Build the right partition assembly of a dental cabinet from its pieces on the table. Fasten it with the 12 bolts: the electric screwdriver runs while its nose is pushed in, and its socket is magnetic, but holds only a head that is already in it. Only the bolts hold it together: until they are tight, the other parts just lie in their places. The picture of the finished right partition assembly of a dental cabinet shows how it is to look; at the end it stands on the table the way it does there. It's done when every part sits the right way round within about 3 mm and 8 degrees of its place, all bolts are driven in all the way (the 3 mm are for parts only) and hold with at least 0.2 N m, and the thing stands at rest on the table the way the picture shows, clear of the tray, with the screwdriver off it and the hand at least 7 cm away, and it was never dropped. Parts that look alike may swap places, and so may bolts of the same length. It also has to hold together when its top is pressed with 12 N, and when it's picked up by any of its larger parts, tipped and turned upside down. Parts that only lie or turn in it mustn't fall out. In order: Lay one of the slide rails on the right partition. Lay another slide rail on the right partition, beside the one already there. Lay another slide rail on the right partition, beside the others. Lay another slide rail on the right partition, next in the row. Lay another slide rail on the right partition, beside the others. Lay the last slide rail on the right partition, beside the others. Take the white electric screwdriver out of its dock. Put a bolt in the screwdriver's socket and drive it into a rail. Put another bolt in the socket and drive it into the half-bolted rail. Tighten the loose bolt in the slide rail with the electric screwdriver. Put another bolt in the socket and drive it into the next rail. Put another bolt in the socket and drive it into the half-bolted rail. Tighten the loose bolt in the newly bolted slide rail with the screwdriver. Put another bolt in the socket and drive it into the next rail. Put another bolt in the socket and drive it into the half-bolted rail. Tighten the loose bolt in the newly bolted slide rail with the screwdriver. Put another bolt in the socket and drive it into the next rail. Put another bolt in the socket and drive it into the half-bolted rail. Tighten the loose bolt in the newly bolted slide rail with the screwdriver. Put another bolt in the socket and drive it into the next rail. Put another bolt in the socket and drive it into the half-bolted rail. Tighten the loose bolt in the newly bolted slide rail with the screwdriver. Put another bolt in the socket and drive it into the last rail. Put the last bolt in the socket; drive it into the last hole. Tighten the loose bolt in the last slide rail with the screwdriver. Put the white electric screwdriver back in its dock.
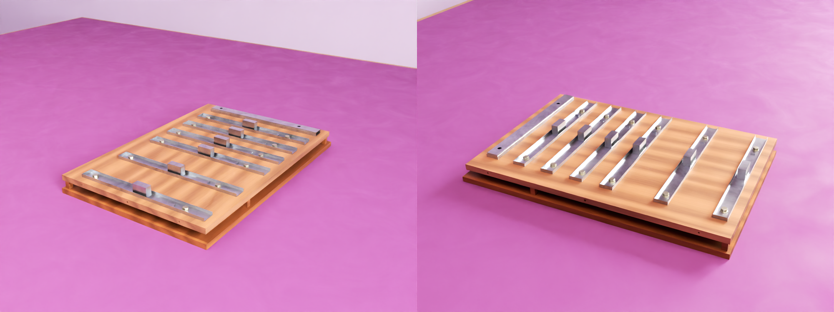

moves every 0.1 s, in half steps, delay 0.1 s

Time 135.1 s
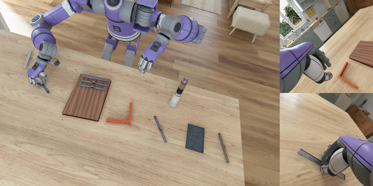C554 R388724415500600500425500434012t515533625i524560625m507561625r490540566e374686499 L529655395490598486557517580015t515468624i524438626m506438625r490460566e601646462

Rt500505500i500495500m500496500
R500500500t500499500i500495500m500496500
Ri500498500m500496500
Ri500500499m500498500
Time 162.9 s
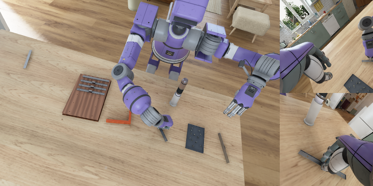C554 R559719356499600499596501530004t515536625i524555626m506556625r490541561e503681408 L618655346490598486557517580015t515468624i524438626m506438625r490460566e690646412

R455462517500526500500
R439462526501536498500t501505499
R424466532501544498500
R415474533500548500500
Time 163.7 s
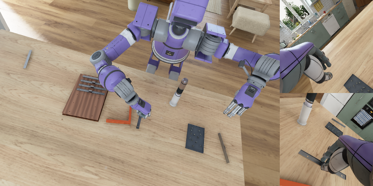C554 R528710368500600499595500468004t515536625i524555626m506556625r490541561e470684434 L618655346490598486557518580015t515468624i524438626m506438625r490460566e690646412

R410502536502552501500
R410504536502552501500t501505498
R408502535500552500500
R408500535500552500500
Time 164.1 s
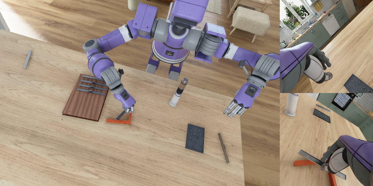C554 R508711376500600500575500434004t515536625i524555626m506556625r490541561e459681454 L618655346490598486557518580015t515468624i524438626m506438625r490460566e690646412

R408498535500550500500
R404498536502552501500m500498500e470448591
R406498536502552501500
R407500539500552500500
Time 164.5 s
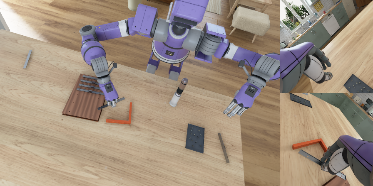C554 R488710383500600500544501410004t515536624i524555626m506556626r490541561e452670474 L618655346490598486557518580015t515468624i524438626m506438625r490460566e690646412

R412500538500552500500
R408500535500552500500
R415502535500550500500
R419504534499548502500m500498499
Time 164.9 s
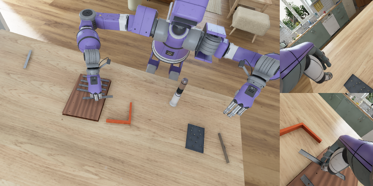C554 R469710391500600500508500400004t515536624i524555626m506556626r490541561e451656488 L618655346490598486557517580015t515468624i524438626m506438625r490460566e690646412

R436510527499538502500
R456516519500526500500
R473518512500516500500
R488516504
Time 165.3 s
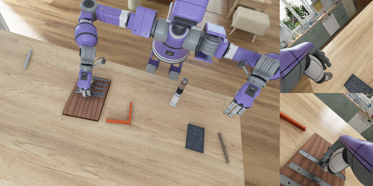C554 R459713396500600500486500401004t515536624i524555626m506556626r490541561e452649493 L618655346490598486557517580015t515468624i524438626m506438625r490460566e690646412

R497512501
R500508500t502505499
hold
hold
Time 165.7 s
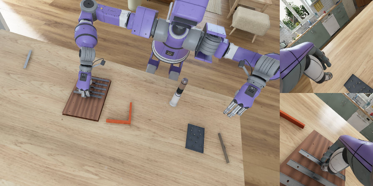C554 R458715396500600500486500401004t516536625i524555626m506556626r490541561e452649492 L618655346490598486557517580015t515468624i524438626m506438625r490460566e690646412

Rt501505499
hold
hold
hold
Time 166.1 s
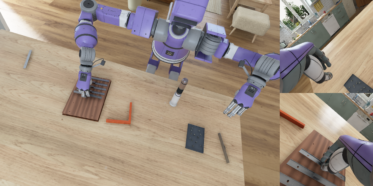C554 R458715396500600500486500401004t516536625i524555626m506556626r490541561e452649492 L618655346490598486557517580015t515468624i524438626m506438625r490460566e690646412

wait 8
Rt500505499
hold
hold
hold
Rt501505498
